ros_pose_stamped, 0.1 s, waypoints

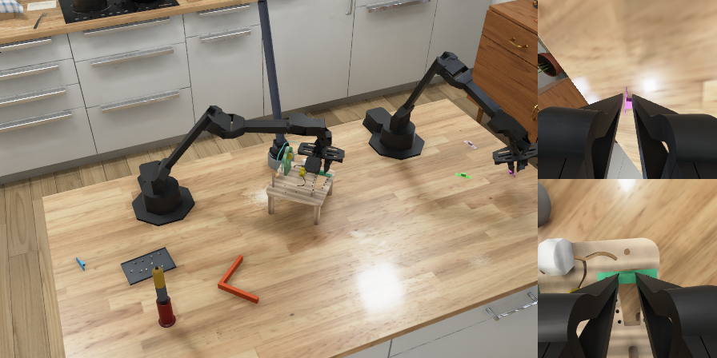R 240 49 119, -11 13 -99, 67 74 2, 17. L 422 728 53, -17 37 -92, -40 -87 -28, 10. Camera 1589 -671 1310, -73 28 -63, 37 93 -1
right_pose: {position: {x: 0.2396, y: 0.0488, z: 0.1191}, orientation: {x: -0.360, y: -0.929, z: -0.039, w: 0.077}}
right_gripper: {position: 0.0167}
left_pose: {position: {x: 0.4219, y: 0.7276, z: 0.0530}, orientation: {x: -0.960, y: 0.189, z: 0.120, w: 0.167}}
left_gripper: {position: 0.0103}

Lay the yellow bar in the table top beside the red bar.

right_pose: {position: {x: 0.2395, y: 0.0488, z: 0.1198}, orientation: {x: -0.357, y: -0.930, z: -0.041, w: 0.076}}
right_gripper: {position: 0.0118}
left_pose: {position: {x: 0.4214, y: 0.7325, z: 0.0425}, orientation: {x: -0.961, y: 0.187, z: 0.120, w: 0.167}}
left_gripper: {position: 0.0104}
